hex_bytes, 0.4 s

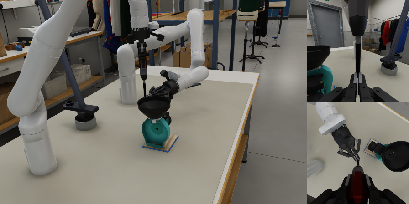R -62 285 1100, 0 100 0, 7 0 -100, 30. L -45 450 1111, -82 12 -56, -57 0 82, 2. Camera 605, -2 39 92, 100 6 0

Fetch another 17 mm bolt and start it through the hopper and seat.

800800800800800800FFB800800800800800800D17
